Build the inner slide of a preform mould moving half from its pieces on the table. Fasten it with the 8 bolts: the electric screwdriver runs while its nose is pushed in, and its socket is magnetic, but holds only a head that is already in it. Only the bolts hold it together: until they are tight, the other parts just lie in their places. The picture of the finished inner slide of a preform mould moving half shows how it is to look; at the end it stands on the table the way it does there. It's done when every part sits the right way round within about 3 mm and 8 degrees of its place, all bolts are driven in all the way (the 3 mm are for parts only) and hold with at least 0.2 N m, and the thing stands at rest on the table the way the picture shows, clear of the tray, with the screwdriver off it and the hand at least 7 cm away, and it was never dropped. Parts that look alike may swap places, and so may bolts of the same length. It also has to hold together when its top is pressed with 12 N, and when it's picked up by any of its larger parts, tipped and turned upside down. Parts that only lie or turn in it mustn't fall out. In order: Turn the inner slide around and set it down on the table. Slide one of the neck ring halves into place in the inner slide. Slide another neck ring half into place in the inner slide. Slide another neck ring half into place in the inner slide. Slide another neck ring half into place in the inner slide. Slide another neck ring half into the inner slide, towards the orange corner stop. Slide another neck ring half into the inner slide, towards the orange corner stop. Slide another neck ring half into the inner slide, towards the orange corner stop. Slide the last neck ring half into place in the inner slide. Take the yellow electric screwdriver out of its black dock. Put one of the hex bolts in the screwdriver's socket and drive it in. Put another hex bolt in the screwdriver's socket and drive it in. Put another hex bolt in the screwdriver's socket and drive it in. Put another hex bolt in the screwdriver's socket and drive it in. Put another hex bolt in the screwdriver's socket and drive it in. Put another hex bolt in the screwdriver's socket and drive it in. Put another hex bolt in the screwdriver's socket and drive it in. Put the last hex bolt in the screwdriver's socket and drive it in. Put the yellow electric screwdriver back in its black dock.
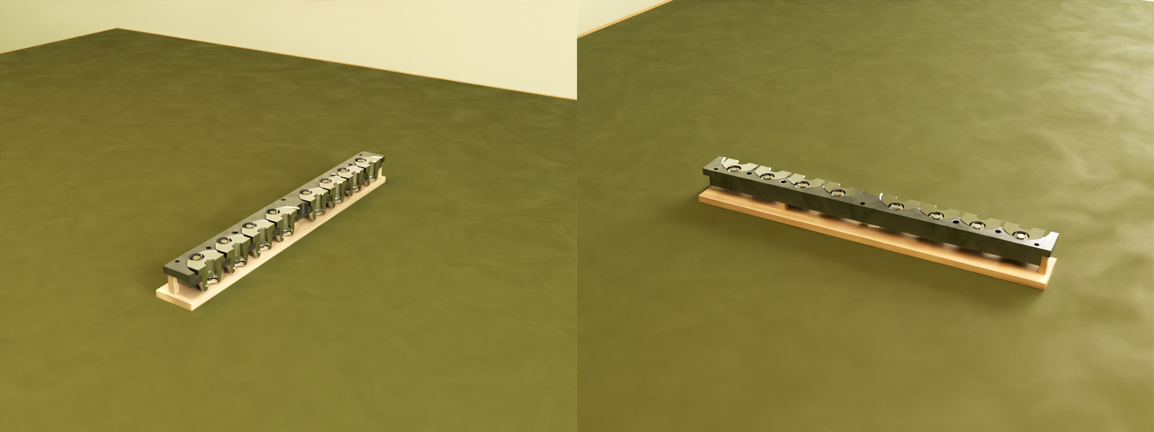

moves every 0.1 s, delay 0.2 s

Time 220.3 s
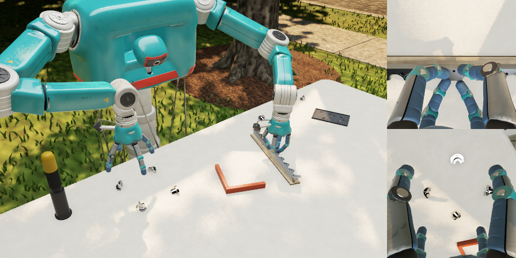C532 R454651451501600500579500562126t500427623i572500623m500572623r428500623e390582422 L575674497500600500412500548018t500520620i511500619m500489623r481500623e578602566

L499495504t500499500i499500500m500513492r514500494
L499488504t500503502i506500503m500503496r507500497
L498481503t500512504i519500506m500485500r491500501
L499478501t500519504i525500506m500475504r477500504
L500482500t500510502i516500503m500479503r483500503
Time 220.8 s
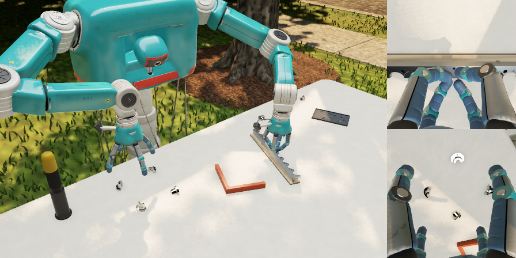C532 R454651450501600500579500562126t500427623i572500623m500572623r428500623e390582422 L575672497500600500412500548009t500517620i511500619m500494619r489500619e579600567

L501487501t500512501i517500501m500480501r483500501
L500492501t500514500i517500500m500480500r483500500
hold
hold
hold
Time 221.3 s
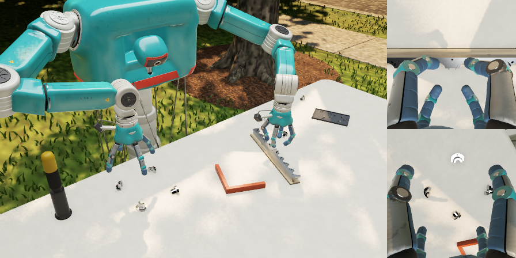C532 R454651450501600500579500562126t500427623i572500623m500572623r428500623e390582422 L575665498500600500412500548063t500539623i538500623m500463623r462500623e580597568

hold
hold
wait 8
L500499501t500497500i497500500m500503500r503500500
L499504501t500494499i492500499m500508499r508500499
L498511501t500486498i480500497m500520497r520500497
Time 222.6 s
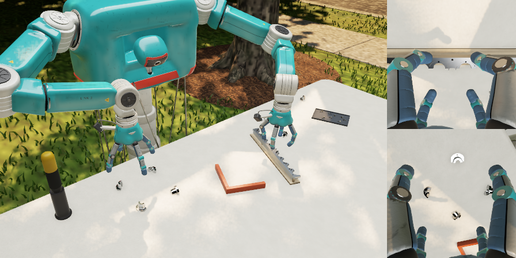C532 R454651450501600500579500562126t500427623i572500623m500572623r428500623e390582422 L575665498500600500412500548075t500544623i544500623m500456623r456500623e580597568

L499515501t500479495i470500491m500530491r530500491
L500516502t500477493i468500488m500532488r531500488
L500515501t500504502i507500503m500493503r493500503
L499514500t500511504
L500510500i521500508m500479508
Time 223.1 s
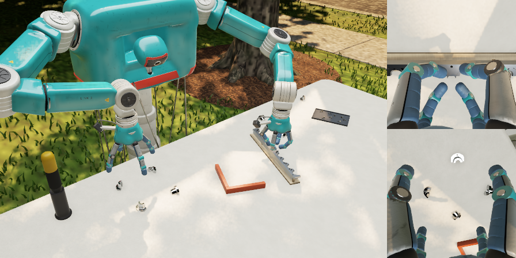C532 R454651451501600500579500562126t500427623i572500623m500572623r428500623e390582422 L575674498500600500412500548031t500526620i519500618m500481618r481500618e579601567

L500509501i515500504r490500502
L500509501i518500505
L500508502t500497500i510500507m500504500r504500500
Lt500496500i506500507m500505500
Lt500495500m500505500
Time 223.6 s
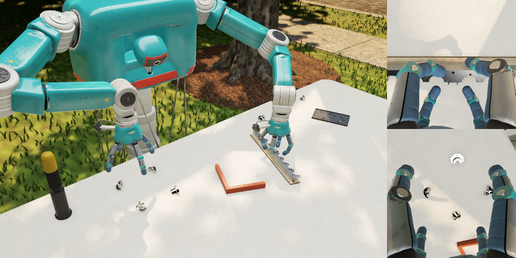C532 R454651451501600499579500562126t500427623i572500623m500572623r428500623e390582422 L574675497500600499412501548055t500535623i520500616m500466623r466500623e578602567

Lt500496500i506500507m500505500r505500500
Lt500496500i505500506m500505500r505500500
Lt500496500m500505500r505500500
Lt500496500m500505500r505500500
Lt500496500i505500506m500505500r505500500
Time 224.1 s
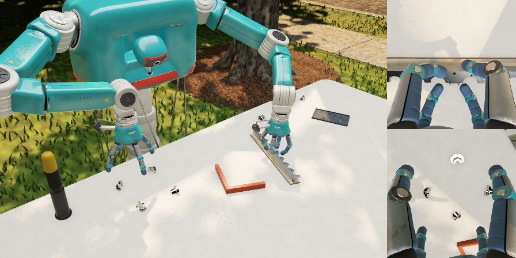C532 R454651451501600500579500562126t500427623i572500623m500572623r428500623e390582422 L574675497500600498412501548041t500528623i517500617m500474623r473500623e578602567

Lt500496500m500506500r505500500
Lt500496500m500506500r501500500
Lt500498500m500506499
Lt500501500m500506500
Li510500505m500505500
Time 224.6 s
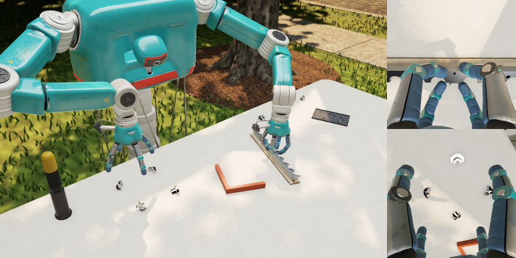C532 R454651451501600500579500562126t500427623i572500623m500572623r428500623e390582422 L574675497500600498412501548029t500524623i516500618m500482624r475500624e578602567

Lt500495498i504500504m500506497r508500497
Lt500492498i502500503m500509496r511500496
L501509505502499500500
Lt500494498i501500503m500509496r512500496
L501505505t500493497i499500502m500511495r513500495
L501500506t500492496i498500501m500512494r515500494
L501493505t500491497i496500501m500511495r516500494
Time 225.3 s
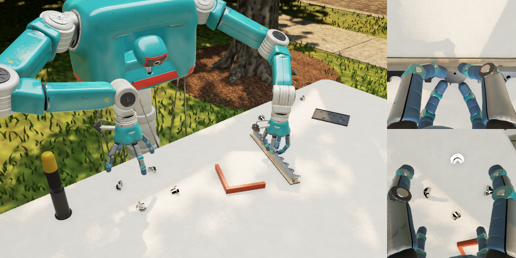C532 R454651451501600500579500562126t500427623i572500623m500572623r428500623e390582422 L574675497500600498412501548024t500522623i517500618m500485622r475500624e578602567

L501486504t500495498i502500502m500503498r505500498
L499481503500494499500i502500501m500505497r507500497e503496504
L495483503500487500500t500497499i500500501m500504498r506500498
L493490504500481500500t500497500i497500500m500504499r506500499
L501500500500501500500t500496499i495500498m500505498r505500498
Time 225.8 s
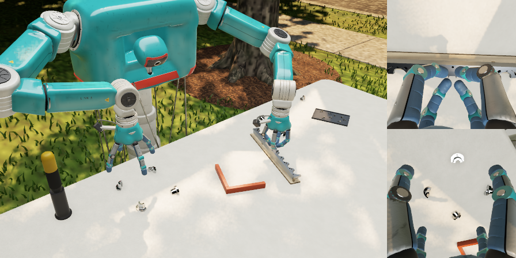C532 R454651451501600500579500562126t500427623i572500623m500572623r428500623e390582422 L573669498500600500408500539011t500516620i516500620m500492619r486500620e579600569

L503503499t500496499i494500498m500506498r505500498
Lt500495498i493500497m500507497r506500497
Lt500495498i494500498m500507497r507500497
R499499501 Lt500495498i493500497m500508496r508500496
Lt500495498i493500496m500509495r510500495
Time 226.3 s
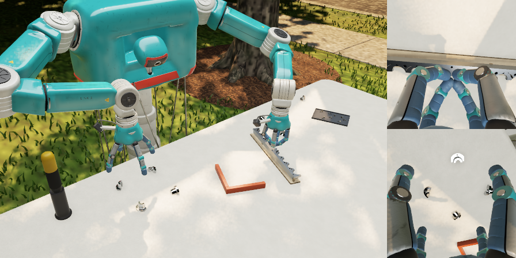C532 R454651450501600500579500562126t500427623i572500623m500572623r428500623e390582422 L574670498500600500408500540000t500509619i510500618m500497618r491500619e579600569

Lt500495498i491500496m500510495r511500495
L499494501t500497499i493500497m500508496r509500496
L499488501t500503502i500500501m500498501r501500500
L500482501t500514504i512500504m500483504r488500503
L500479501t500524504i524500504m500473504r476500504
L500481501t500512503i513500504m500482504r487500503
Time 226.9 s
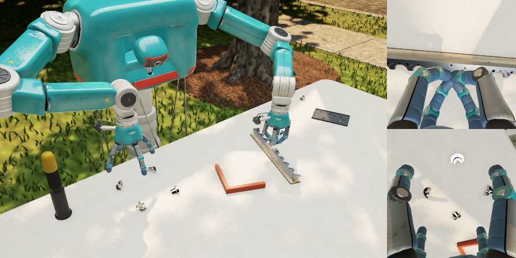C532 R454651451501600500579500562126t500427623i572500623m500572623r428500623e390582422 L574666498500600500408500540004t500511620i511500620m500494620r490500620e580598569

L500485501t500513501i515500502m500482502r485500502
L500491501t500514500i515500500m500482500r484500500
Lt500519500i519500500m500480500r481500500
L499498500
Li509500500r491500500
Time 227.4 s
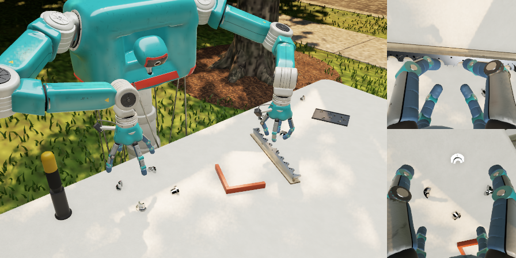C532 R454651451501600500579500562126t500427623i572500623m500572623r428500623e390582422 L574660499500600500408500540060t500538624i536500623m500464623r464500623e581595570

hold
hold
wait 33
L500501501500502500500
L501505501500504500500
L502508501500504500500
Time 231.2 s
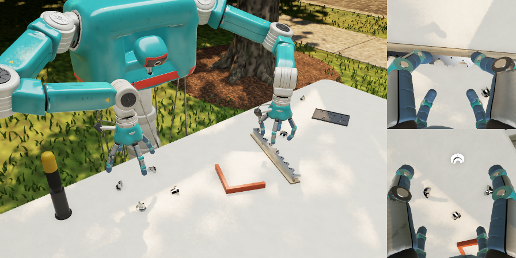C532 R454652451501600500579500562126t500427623i572500623m500572623r428500623e390582422 L574660498500600500409500540076t500545623i545500623m500456623r456500623e581596570

L502508501500505500500
L502506500500504500500
L501504500500503500500
hold
hold
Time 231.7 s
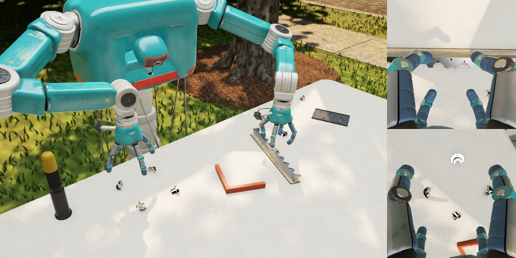C532 R454652451501600500579500562126t500427623i572500623m500572623r428500623e390582422 L575665498500600500412500547076t500545623i545500623m500456623r456500623e581597569

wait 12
Lt500498500i498500500m500502500r502500500
L500503501t500496499i494500499m500506499r506500499
L499510501t500487498i482500497m500518497r518500497
L499515500t500480496i472500493m500528493r528500493
L499516500t500474492i466500487m500534487r534500487
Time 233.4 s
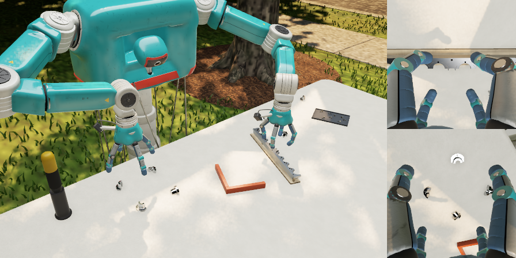C532 R454651451501600500579500562126t500427623i572500623m500572623r428500623e390582422 L575666499500600500412500548070t500542623i542500623m500459623r459500623e580598569

L499516501500499499500t500502501i505500502m500495502r495500502
L499515502t500508503i513500505m500487505r487500505
L499511501t500513505i520500508m500480508r480500508
L500509501i514500505
L500510502i517500506
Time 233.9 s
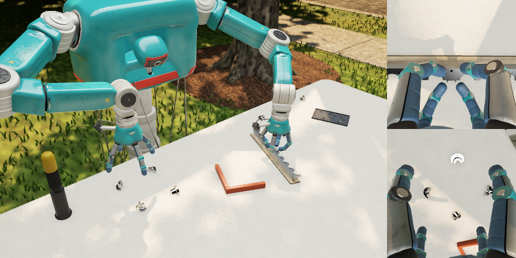C532 R454651451501600500579500562126t500427623i572500623m500572623r428500623e390582422 L574675498501600500412501547046t500532622i522500619m500472621r472500622e579602568

Lt500499500i513500507m500501500r502500500
Lt500495500i506500507m500505500r506500500
Li506500506
L501508503502500500500t500495500i505500506m500505500r506500500
Lt500495500i505500506m500505500r506500500
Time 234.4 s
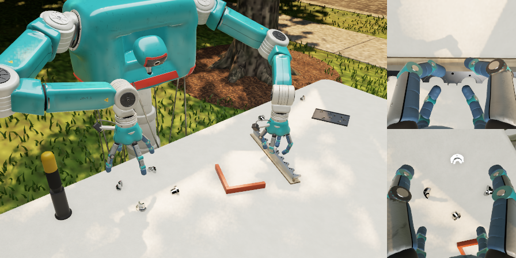C532 R454652451501600500579500562126t500427623i572500623m500572623r428500623e390582422 L574675498500600498412501548048t500530623i519500617m500469623r470500623e578602568

Lt500495500m500505500r506500500
Lt500495500m500505500r506500500
Lt500495500i505500506m500505500r507500499
Lt500495500m500505500r507500499
Lt500495500m500505500r503500499
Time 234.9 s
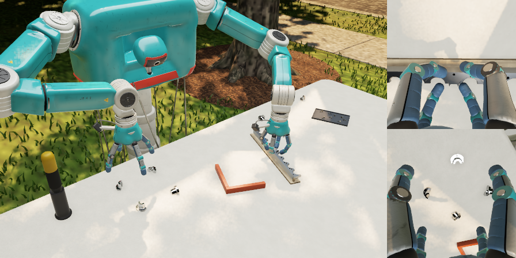C532 R454651451501600500579500562126t500427623i572500623m500572623r428500623e390582422 L574675497500600498412501548035t500524623i518500618m500475623r475500624e578602568

Lt500501500i509500505m500505500
Lt500501500m500505500
Lm500505500
Lt500492497i501500503m500509496r512500496
hold
hold
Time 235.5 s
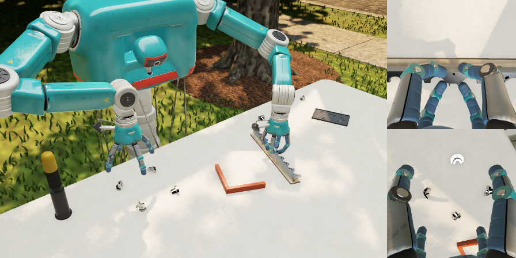C532 R454651451501600500579500562126t500427623i572500623m500572623r428500623e390582422 L574675497501600498412502548028t500522623i518500618m500481624r475500624e578602568

Li500500502m500509496r512500495
L501506505t500493497i499500502m500505498r514500495
L501501505t500492497i497500502m500506498r515500494
L501494505t500491496i496500501m500507496r516500493
L501487504501499500500t500493498i499500502m500505498r513500495
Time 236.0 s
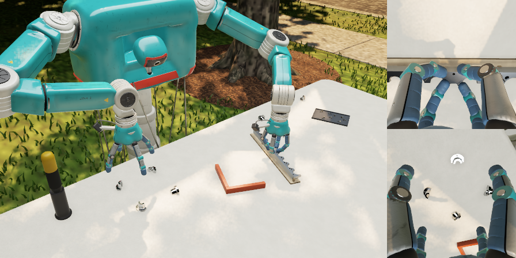C532 R454652450501600500579500562126t500427623i572500623m500572623r428500623e390582422 L574675498500600499412501548020t500520623i517500618m500486621r476500624e579602568

L500482503500495500500t500497499i501500501m500505497r506500498
L497483502500488500500t500497499i499500500m500505498r505500499
L495489503501482500500t500497499i496500499m500505498r504500499
L501501500500504500500t500496499i495500498m500506498r505500498
Lt500496499i494500498m500506498r506500498
